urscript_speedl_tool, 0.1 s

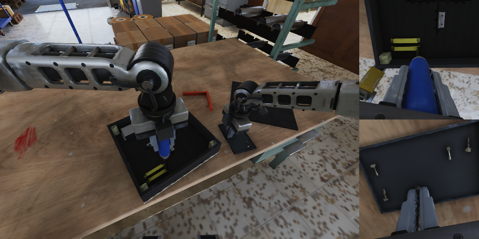R 202 497 367, -1 100 0, 26 0 -96, 4. L -42 329 213, 0 100 0, 94 0 35, 31. Base. Head -1 48. Camera 1273, 0 75 67, 100 0 0

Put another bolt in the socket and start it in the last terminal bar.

speedl(in_tool([0.000, 0.000, 0.000, 0.00, 0.00, 0.00]), a=5) # right
rq_move(255) # right
speedl(in_tool([0.000, 0.000, 0.006, 0.00, 0.00, 0.00]), a=5) # left
rq_move(254) # left
set_base([0.000, 0.000, 0.00])
set_head([0.00, 0.00])
